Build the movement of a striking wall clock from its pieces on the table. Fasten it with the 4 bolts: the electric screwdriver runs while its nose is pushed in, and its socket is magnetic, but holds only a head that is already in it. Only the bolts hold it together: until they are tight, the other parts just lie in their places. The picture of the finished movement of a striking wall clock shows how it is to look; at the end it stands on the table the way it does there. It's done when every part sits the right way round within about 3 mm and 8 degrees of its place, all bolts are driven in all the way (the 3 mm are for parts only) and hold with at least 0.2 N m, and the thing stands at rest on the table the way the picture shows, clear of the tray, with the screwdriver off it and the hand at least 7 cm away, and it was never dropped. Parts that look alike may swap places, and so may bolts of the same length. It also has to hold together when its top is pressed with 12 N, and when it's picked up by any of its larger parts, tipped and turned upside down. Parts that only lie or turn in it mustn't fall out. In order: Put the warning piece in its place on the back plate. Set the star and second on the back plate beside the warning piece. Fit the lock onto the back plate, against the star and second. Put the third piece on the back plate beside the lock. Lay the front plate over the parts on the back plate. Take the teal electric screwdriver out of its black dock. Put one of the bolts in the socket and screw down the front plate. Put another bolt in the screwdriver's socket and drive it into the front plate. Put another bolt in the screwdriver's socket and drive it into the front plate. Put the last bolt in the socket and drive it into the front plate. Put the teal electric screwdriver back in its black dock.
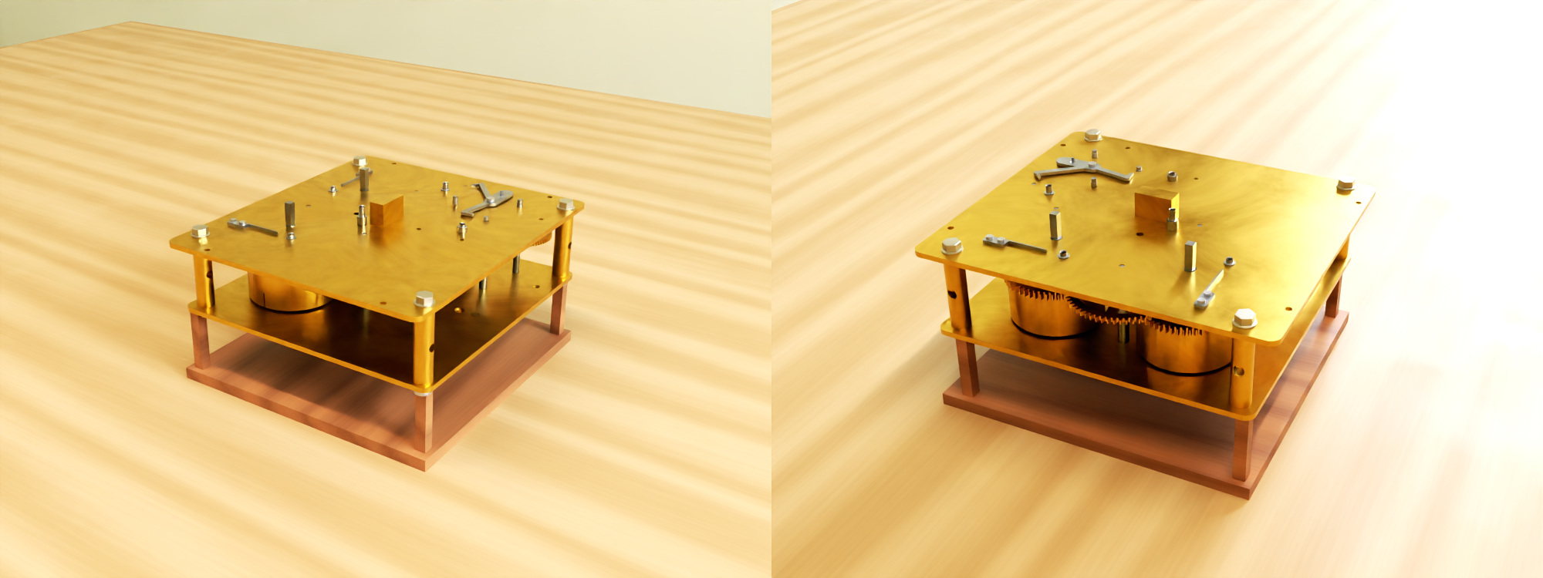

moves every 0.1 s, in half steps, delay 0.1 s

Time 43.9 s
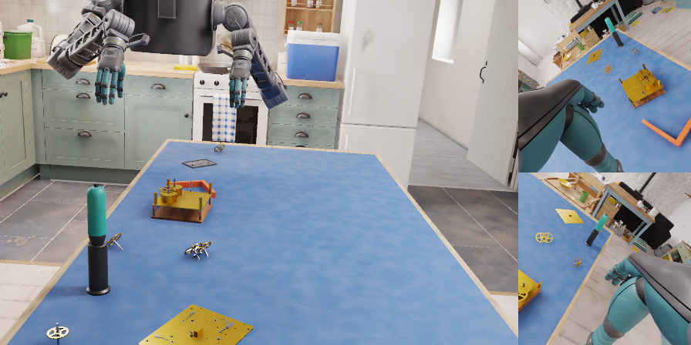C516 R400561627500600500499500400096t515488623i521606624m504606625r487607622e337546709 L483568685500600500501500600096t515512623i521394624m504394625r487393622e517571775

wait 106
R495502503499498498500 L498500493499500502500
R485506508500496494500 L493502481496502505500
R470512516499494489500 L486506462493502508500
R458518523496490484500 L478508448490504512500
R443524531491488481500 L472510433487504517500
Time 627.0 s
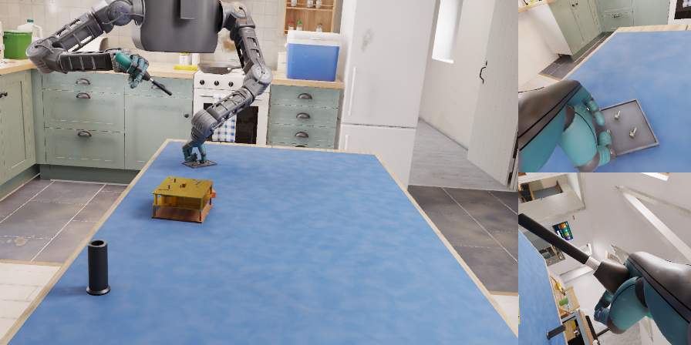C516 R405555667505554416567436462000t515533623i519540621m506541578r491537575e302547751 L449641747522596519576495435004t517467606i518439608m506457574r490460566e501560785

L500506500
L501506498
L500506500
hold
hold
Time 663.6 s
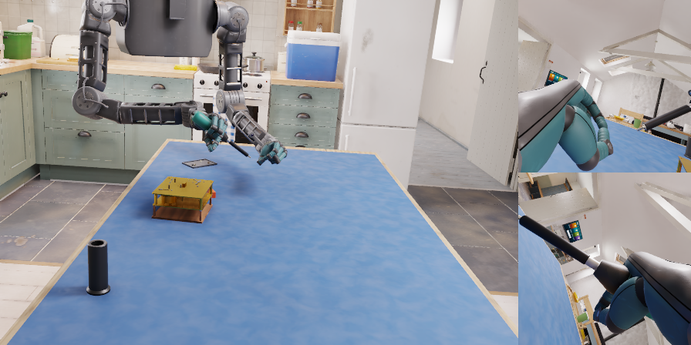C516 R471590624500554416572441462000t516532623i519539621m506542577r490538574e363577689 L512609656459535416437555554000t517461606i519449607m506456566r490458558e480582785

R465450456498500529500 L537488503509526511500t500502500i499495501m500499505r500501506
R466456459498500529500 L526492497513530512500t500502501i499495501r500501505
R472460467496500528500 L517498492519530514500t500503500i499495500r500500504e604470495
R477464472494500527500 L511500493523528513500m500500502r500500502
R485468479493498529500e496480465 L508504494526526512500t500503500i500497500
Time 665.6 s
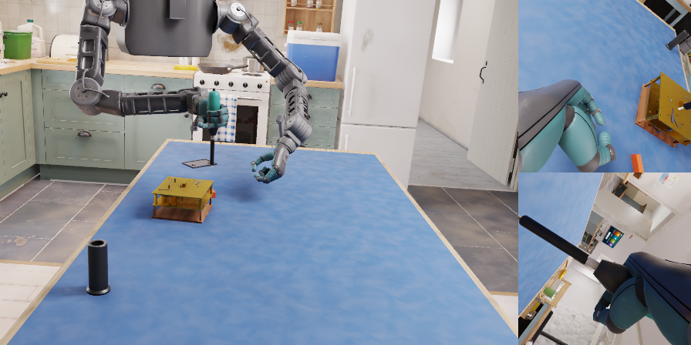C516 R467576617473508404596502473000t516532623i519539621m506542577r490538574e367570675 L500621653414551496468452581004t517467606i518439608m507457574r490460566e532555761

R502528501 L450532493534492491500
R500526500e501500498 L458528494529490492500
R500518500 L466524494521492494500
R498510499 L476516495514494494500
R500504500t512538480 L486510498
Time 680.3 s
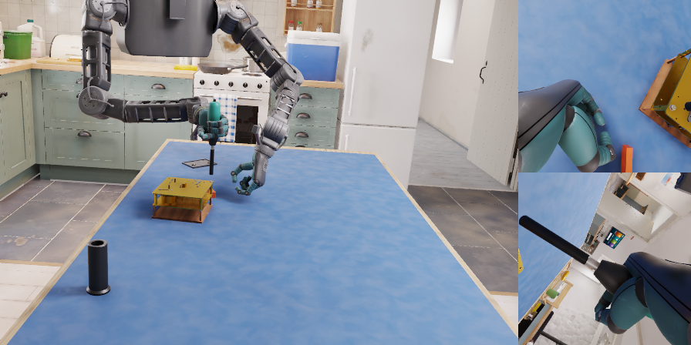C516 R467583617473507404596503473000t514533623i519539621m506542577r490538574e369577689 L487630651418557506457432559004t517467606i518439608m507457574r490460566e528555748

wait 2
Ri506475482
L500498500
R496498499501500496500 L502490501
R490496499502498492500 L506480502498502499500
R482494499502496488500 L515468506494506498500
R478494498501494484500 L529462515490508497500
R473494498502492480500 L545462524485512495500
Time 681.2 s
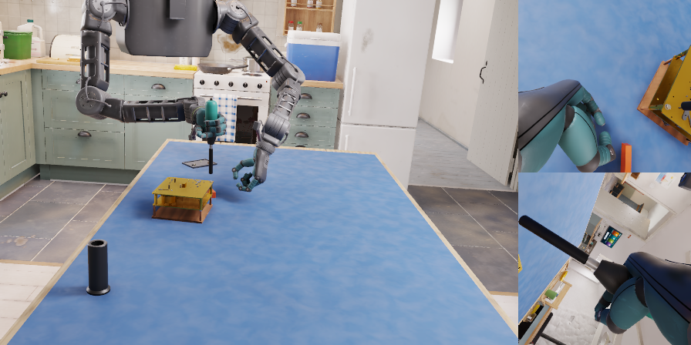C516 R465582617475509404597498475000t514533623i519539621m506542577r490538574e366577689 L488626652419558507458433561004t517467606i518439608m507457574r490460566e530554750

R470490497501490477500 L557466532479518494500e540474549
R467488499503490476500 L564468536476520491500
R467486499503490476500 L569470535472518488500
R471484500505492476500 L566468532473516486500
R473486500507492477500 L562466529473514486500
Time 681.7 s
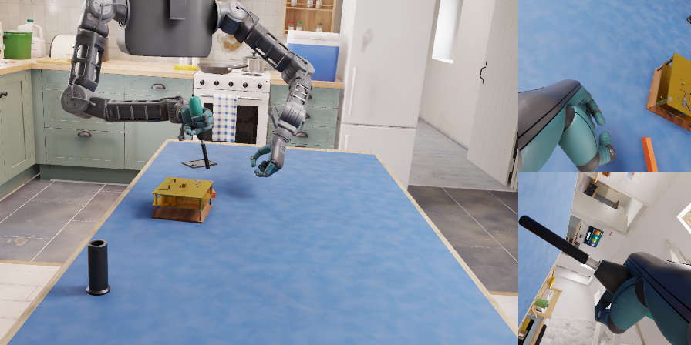C516 R458580616485514402596478483000t514533623i519539621m506542577r490538574e353577690 L503618660425566506463450578004t517467606i518439608m507457574r490460566e539547763

R475484499509492476500 L558460522472512483500
R478484498511492476500e463490497 L551458519472510481500
R480482498513494479500 L543454511473508477500
R484480497515496479500 L536452505474504476500
R488478497516498480500 L528450498476502476500
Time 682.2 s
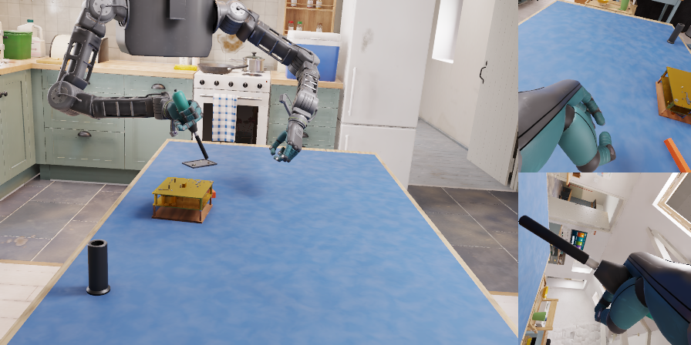C516 R452576616496524403591460487000t514533623i519539621m506542577r490538574e343575690 L518608665437578496466478591004t517467606i518439608m507457574r490460566e545540777

R489476495518498480500 L520450496476500474500
R493476496518498480500 L514448489477500472500
R495474496520500483500 L507448490479498471500
R499476498520502483500 L502446488481496471500
R499474496520504483500 L496446484481496471500
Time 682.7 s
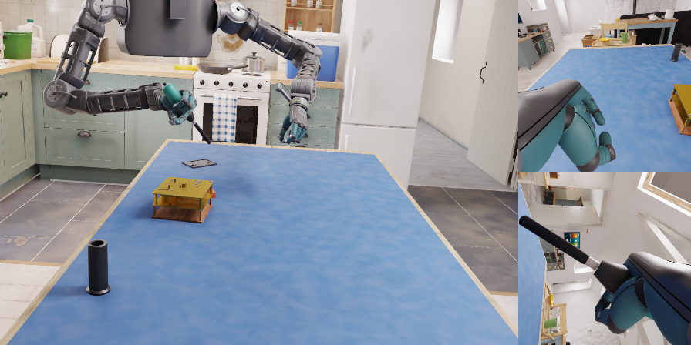C516 R449571615503538408583447481000t514533623i519538621m506542577r490538574e341574690 L524595663458588478464506593004t517467606i518439608m507457574r490460566e548534784

R501478496522504483500e509498492 L494446484482496470500
R503476497521504485500 L492448485484496468500
R503480497519504487500 L490452485486494471500
R502482499515504490500 L491460487488496476500e497510495
R501486498512504493500 L492470491492496483500
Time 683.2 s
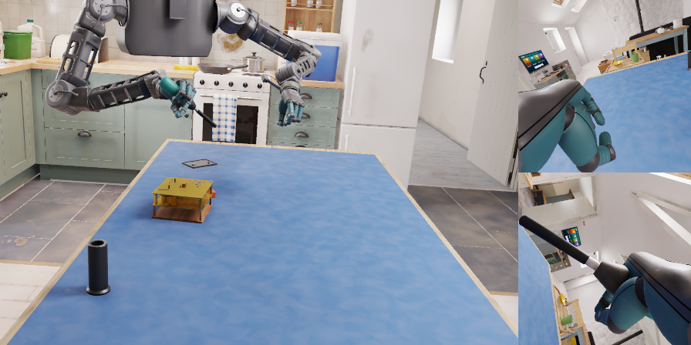C516 R450566615507553416573440469000t514533623i519538621m506542577r490538574e343574689 L523581659484592463465530589004t517467606i518439608m507457574r490460566e546536786

R501490498509502497500 L497480497495498490500
R501494498505500497500 L496490499497500495500
hold
hold
hold
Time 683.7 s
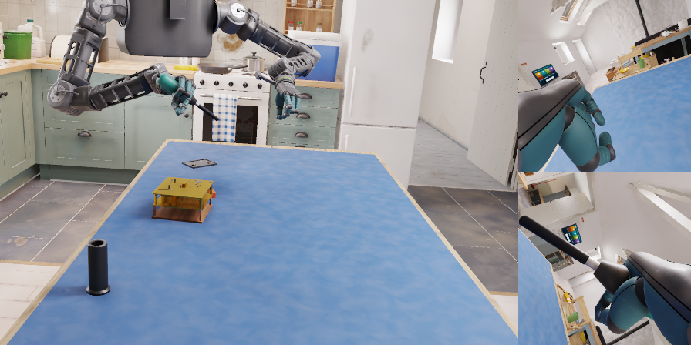C516 R450564614508558419571439464000t514533623i519538621m506542577r490538574e345575688 L522576658493591459467536587004t517467606i518439608m507457574r490460566e546537785

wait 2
B501499504
B502499510
B504498516
R502498501 B505497522
B507496528
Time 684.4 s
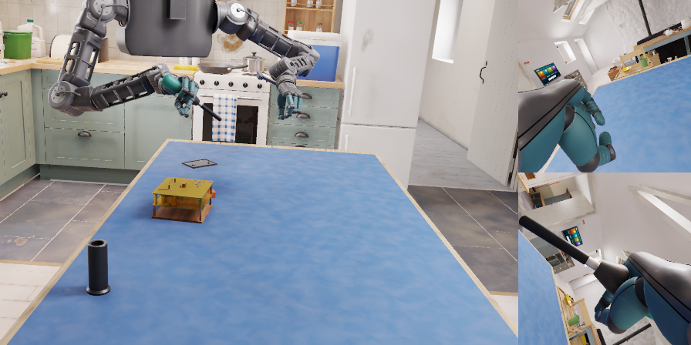C516 R454564614510558419571439466000t514533623i519538621m506542577r490538574e346575686 L525576659494591459465536586004t517467606i518439608m507457574r490460566e545537788

B509495533
R502498501 B510493539
B512492545
B514491550
B515489555
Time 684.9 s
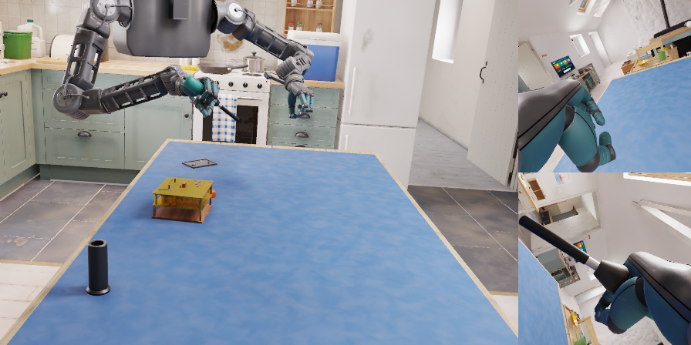C516 R471564615520558421575439475000t514533623i519538621m506542577r490538574e356575672 L536576669499591459454536581004t517467606i518439608m507457574r490460566e540537799

B516487559
Rt516538480 B517485564
B518482568
B519479572
B520477575
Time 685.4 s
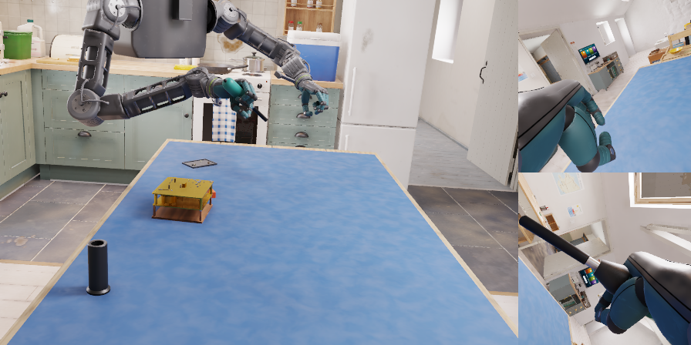C516 R500564620537558427579439492000t514533623i519538621m506542577r490538574e375575650 L551576687508591460437536569004t517467606i518439608m507457574r490460566e526537814

B519475578
B518472581
B518469584
B517467586
Ri505477483 B515465587
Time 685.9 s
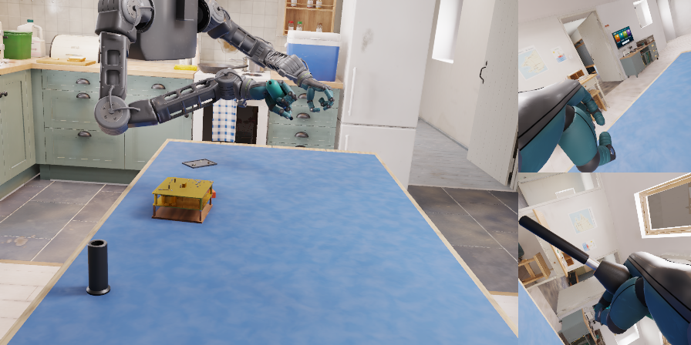C516 R530565633557558441578439515000t514533623i519538621m506542577r490538574e401575625 L560576711520591464420536548004t517467606i518439608m507457574r490460566e499537826

B513463587
B511462588
B509461588
Ri506476482 B506461588
B503462588
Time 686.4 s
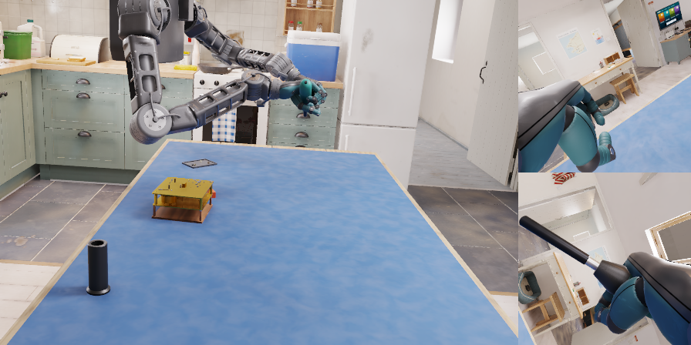C516 R552564653572558462569439539000t514533623i519538621m506542577r490538574e432575606 L555576738530591472409536520004t517467606i518439608m507457574r490460566e461537827

B501463587
Ri505477483 B499464585
B496465583
B494467580
B493469578
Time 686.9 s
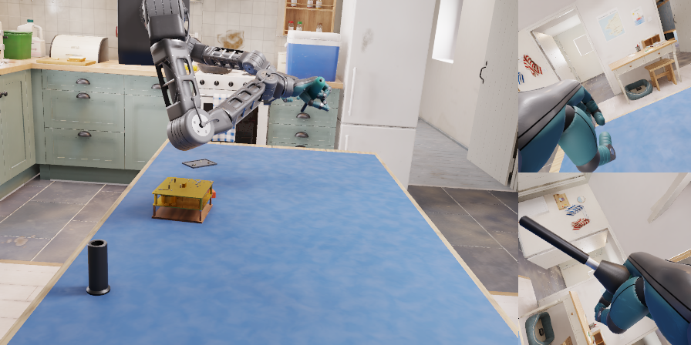C516 R559564679581558486553439559000t514533623i519538621m506542577r490538574e461575597 L536576760538591483407536490004t517467606i518439608m507457574r490460566e419537817

R500498500502500501500 L502500501 B492472575
B491475571
B490478567
B490481563
B491483559
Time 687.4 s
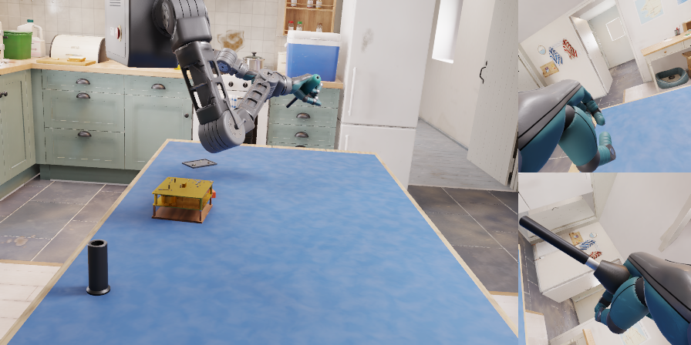C516 R554564704581558509536439570000t514533623i519538621m506542577r490538574e481575598 L510576776541591493413536466004t517467606i518439608m507457574r490460566e382537798

B491485554
B491487549
B492489543
B493491538
B494493532
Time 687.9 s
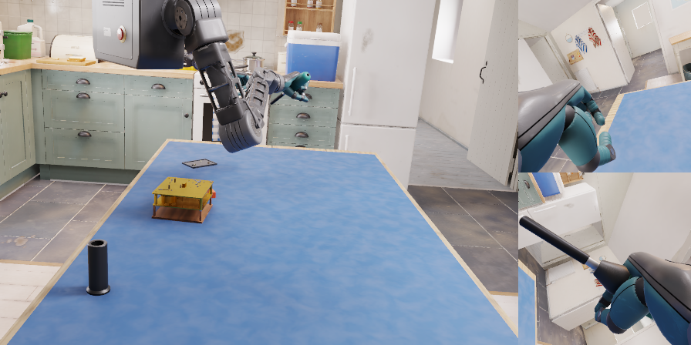C516 R544565721578558524522439576000t514533623i519538621m506542577r490538574e492575603 L487576783541591501421536450004t517467606i518439608m507457574r490460566e357537781

B495495526
B497496520
B498497515
B498499509
R500498500498498501500
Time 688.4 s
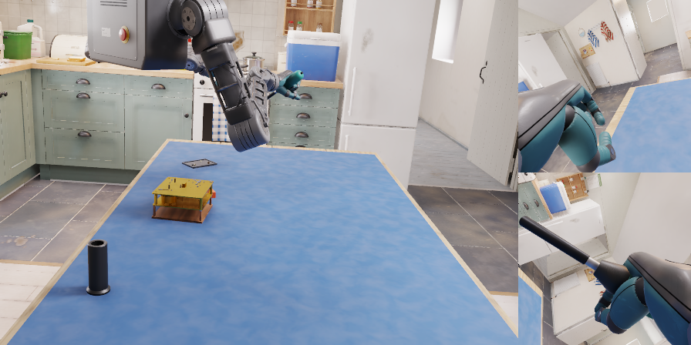C516 R538564729576558531515439578000t514533623i519538621m506542577r490538574e497575607 L476576786541591505426536443004t517467606i518439608m507457574r490460566e346537772

hold
hold
hold
hold
hold
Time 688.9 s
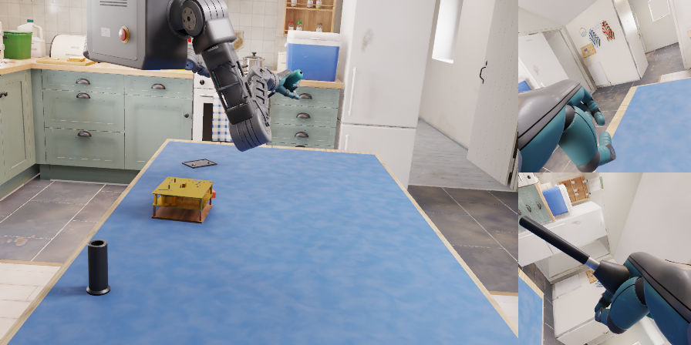C516 R537564730575558532513439578000t514533623i519538621m506542577r490538574e498575607 L475576786541591505427536443004t517467606i518439608m507457574r490460566e346537771

hold
hold
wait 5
L496506499497500503500
L492514500494502507500
L484524499490504514500
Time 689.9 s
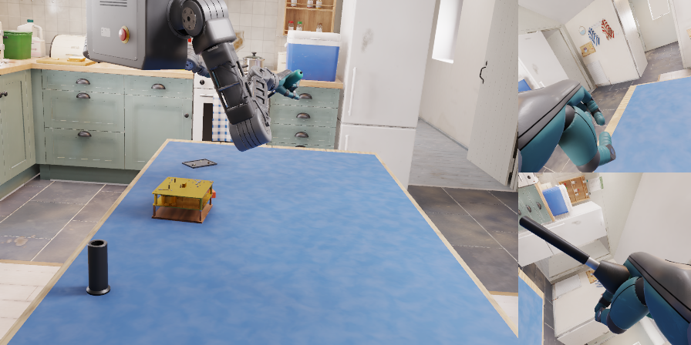C516 R537564730575558532513439578000t514533623i519538621m506542577r490538574e498575607 L474577786540592504426534442004t517467606i518439608m507457574r490460566e345537771

L478532498486506519500
L471544493481508523500
L467554490477510527500
L463566485477512527500
L460572480479514523500
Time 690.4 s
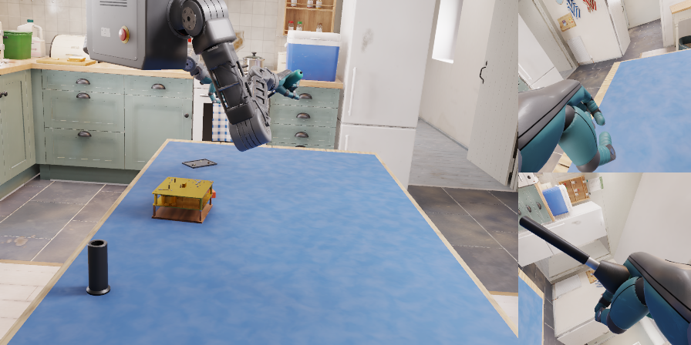C516 R537564730575558532513439578000t514533623i519538621m506542577r490538574e498575607 L466589784521597487418510444004t517467606i518439608m507457574r490460566e345533773

L459580471480516517500
L460586465481518513500
L463588458487520509500
L468584453493522502500
L469582449497522495500
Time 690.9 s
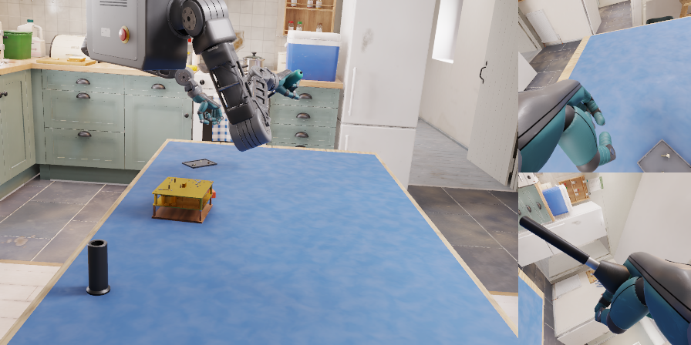C516 R537564730575558532513439578000t514533623i519538621m506542577r490538574e498575607 L455610774505595470409492458004t517467606i518439608m507457574r490460566e345535772

L474582448500522492500
L477578451503520490500
L482572457505516491500
L486560471504510493500
L494548484503506497500
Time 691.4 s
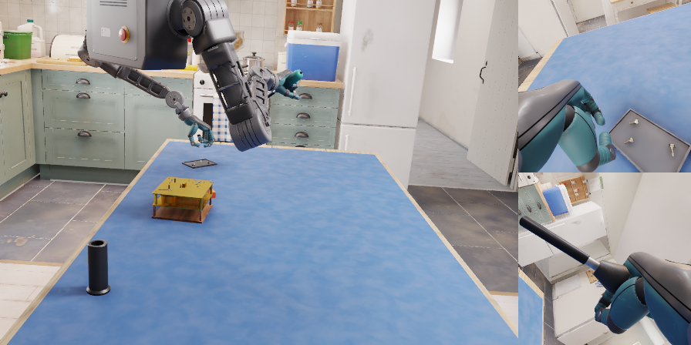C516 R537564730575558532513439578000t514533623i519538621m506542577r490538574e498575607 L449631762506595471403499475004t517467606i518439608m507457574r490460566e343541768

L499530496
L500518500
L500508500
hold
hold
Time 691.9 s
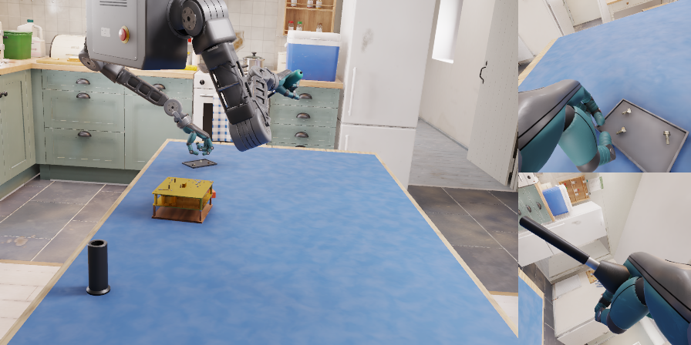C516 R537564730575558532513439578000t514533623i519538621m506542577r490538574e498575607 L449637760507596472403500476004t517467606i518439608m507457574r490460566e345544767

hold
hold
hold
hold
hold
hold
hold
hold
hold
hold
hold
L500500500
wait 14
L502504494
L505506489500498500500
L508508481500496500500
L510510480500494500500e502514492
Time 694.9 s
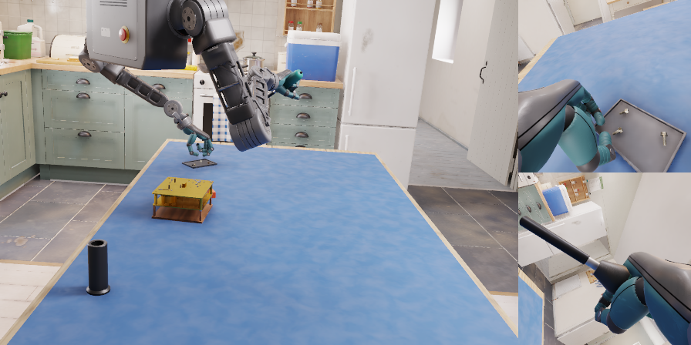C516 R537564730575558532513439578000t514533623i519538621m506542577r490538574e498575607 L449638759507596472403500475004t517467606i518439608m507457574r490460566e345545766

L508512481
L506512487501498498500
L502514494
L501512498
L502510501
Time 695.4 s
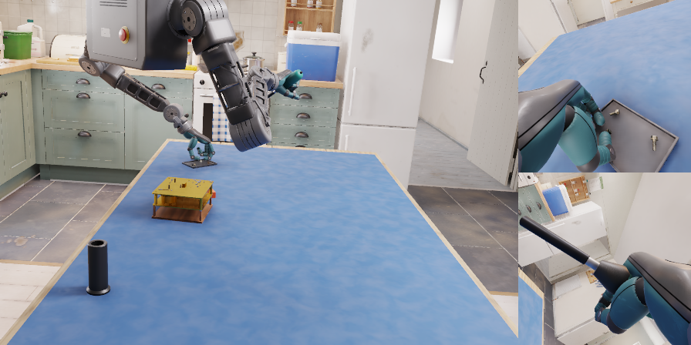C516 R537564730575558532513439578000t514533623i519538621m506542577r490538574e498575607 L451641755508596472404500473004t517467606i518439608m507457574r490460566e346548764

L502508501
hold
L499504502
hold
Lt500500501
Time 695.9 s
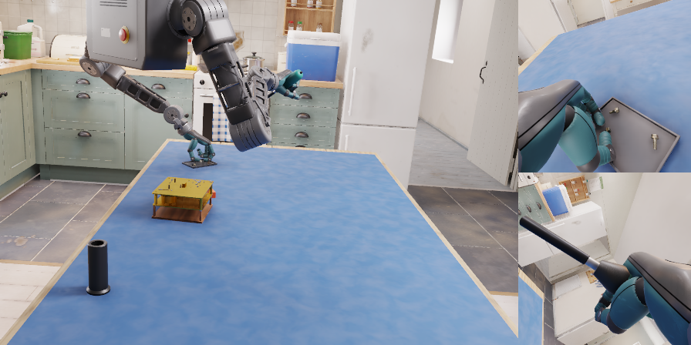C516 R537564730575558532513439578000t514533623i519538621m506542577r490538574e498575607 L451642755508596472404501473004t518467606i518439607m507457574r490460566e346549764

Ri505477484
hold
Li500500501
Ri506476482 Lt500496501i501504501
hold
Ri506476483 Li500505500
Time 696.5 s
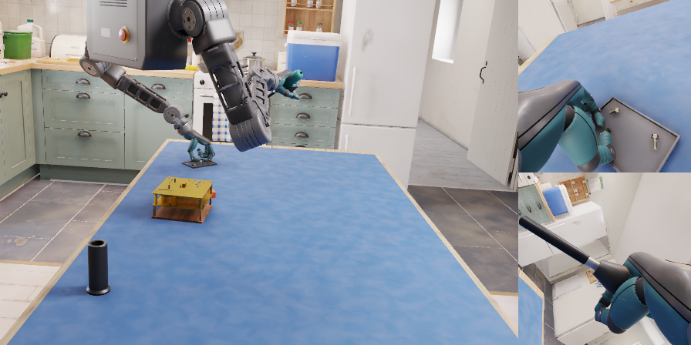C516 R537564730575558532513439578000t514533623i519539621m506542577r490538574e498575607 L451642756508596472404501473003t518467606i518440608m507457574r490460566e346549764

Ri505477484 L499504498t499498500i500505500
Li500505500
Lt499503500i500503500
Ri506476482 Lt500500499i501502499r500500499
Ri506475482 Lt500497498i501504498m500500497r500500497
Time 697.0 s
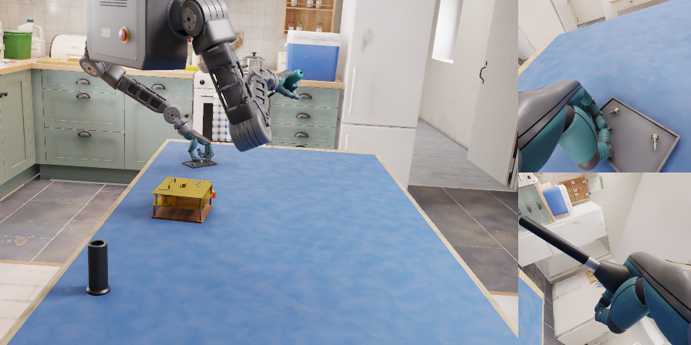C516 R537564730575558532513439578000t514533623i519539621m506542577r490538574e498575607 L451642755508596472404501473000t518463606i519447608m507457574r490460566e346549764

hold
Ri505477484 Lm500500497r500500497
L500500500t500497499m500500497r500500497
Ri506476483 L500496500i500503498m500500497
L500492500t500496499m500500497r500500497
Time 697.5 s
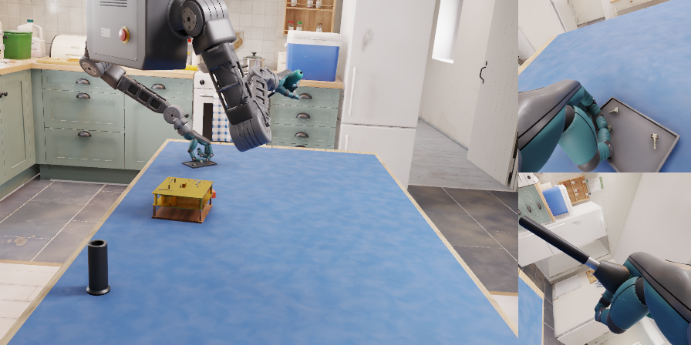C516 R537564730575558532513439578000t514533623i519539621m506542577r490538574e498575607 L451642755508596472404501473000t518463605i520448607m507457570r490459562e346549764

Ri506475482 L502486501m500500497r500499497
L502480501i501504498m500500497
L502476501m500500497r500499498
Ri506476483 L500476500m500499498r500499498
L500480500m500499498
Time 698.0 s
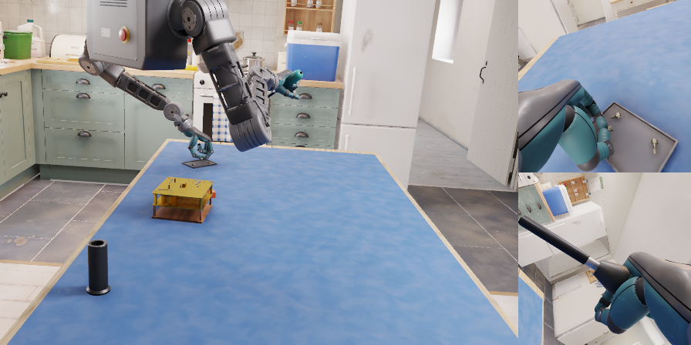C516 R537564730575558532513439578000t514533623i519539621m506542577r490538574e498575607 L451638755508596472404500473000t518462606i519448608m507457565r490458558e345548764

L500486500r500499499
hold
hold
hold
hold
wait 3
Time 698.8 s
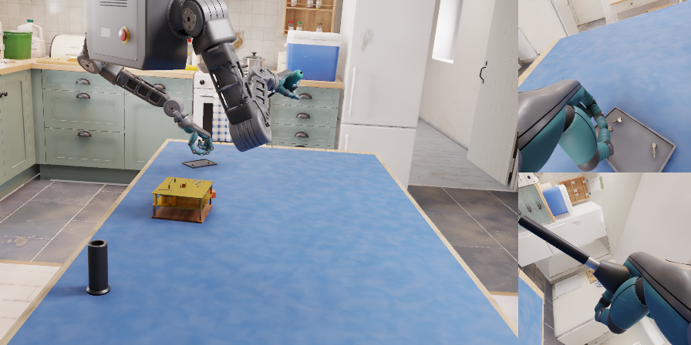C516 R537564730575558532513439578000t514533623i519539621m506542577r490538574e498575607 L451635755508596472404500473000t518462606i520448608m507456563r490457556e344546765

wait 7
R499498504 L502494501
R495494511498502501500 L502484501
R489494522495504503500 L505468504497496503500
R483494535493506504500 L510454509492494506500
R478498546492508506500 L521442513487490509500
R473504550492508506500 L531436515483486509500
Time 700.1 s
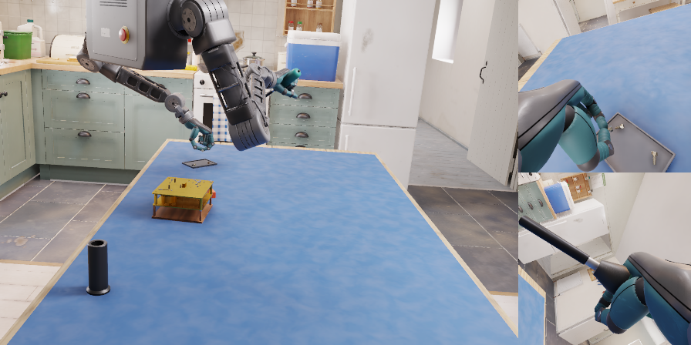C516 R535564735575560527517442580000t514533623i519539621m506542577r490538574e496576617 L452628756507595469405497470000t518462606i520448608m507456563r490457556e344543767

R472518546493508504500 L537440515478484512500
R472530538 L544450515473484513500
R476542526 L547460516471482514500
R478550512502496501500 L547468518469484512500
R480556503507494498500e489504474 L543476517468484509500
